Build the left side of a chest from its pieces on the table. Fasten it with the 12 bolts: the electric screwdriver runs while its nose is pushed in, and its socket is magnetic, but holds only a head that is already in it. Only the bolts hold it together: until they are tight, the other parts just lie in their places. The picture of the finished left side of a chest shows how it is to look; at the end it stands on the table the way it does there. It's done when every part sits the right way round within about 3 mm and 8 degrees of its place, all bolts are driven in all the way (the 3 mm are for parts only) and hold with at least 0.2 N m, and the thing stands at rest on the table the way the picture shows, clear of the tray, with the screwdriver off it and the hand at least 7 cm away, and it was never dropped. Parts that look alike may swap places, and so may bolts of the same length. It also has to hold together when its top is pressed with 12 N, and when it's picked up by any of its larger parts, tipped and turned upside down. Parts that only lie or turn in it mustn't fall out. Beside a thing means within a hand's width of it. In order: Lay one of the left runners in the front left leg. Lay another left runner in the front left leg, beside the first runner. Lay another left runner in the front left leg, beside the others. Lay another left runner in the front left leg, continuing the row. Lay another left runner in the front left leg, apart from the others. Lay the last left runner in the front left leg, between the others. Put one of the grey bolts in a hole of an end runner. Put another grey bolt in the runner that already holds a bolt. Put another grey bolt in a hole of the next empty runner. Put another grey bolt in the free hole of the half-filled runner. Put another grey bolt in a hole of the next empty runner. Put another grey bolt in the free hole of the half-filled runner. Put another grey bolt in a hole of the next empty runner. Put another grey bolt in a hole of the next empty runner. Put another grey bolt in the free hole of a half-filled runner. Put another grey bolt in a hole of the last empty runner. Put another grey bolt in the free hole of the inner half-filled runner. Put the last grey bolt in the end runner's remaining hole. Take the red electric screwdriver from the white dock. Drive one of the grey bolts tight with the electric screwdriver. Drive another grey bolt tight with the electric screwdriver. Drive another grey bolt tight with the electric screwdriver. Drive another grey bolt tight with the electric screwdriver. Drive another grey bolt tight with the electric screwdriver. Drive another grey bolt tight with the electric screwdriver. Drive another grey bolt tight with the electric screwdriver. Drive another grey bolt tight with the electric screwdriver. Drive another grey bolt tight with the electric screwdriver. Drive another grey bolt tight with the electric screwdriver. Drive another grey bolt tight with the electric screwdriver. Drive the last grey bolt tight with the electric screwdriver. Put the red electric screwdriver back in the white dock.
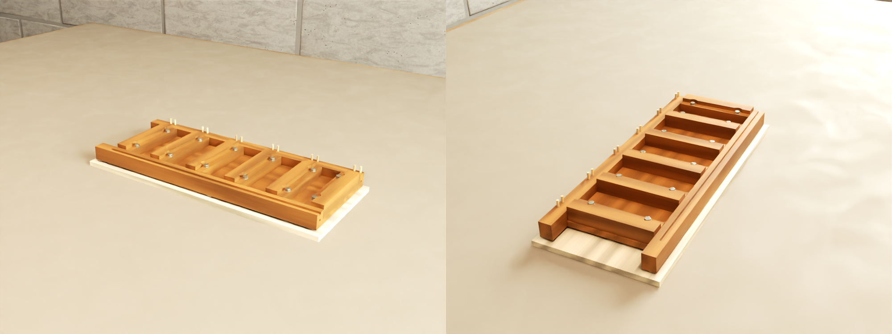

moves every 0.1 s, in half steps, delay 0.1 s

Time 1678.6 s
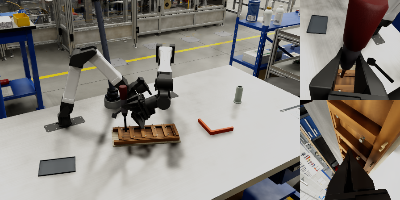C528 R495713557551563441470577556000 L473673544409542500495489599029

L482476495
L490476497
L494476499
hold
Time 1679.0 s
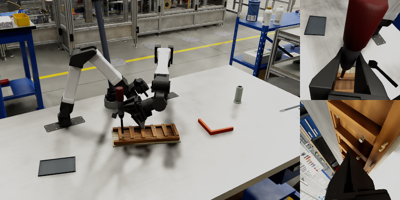C528 R495713557551562441470577556000 L471675544409542500496490599029

hold
hold
hold
hold
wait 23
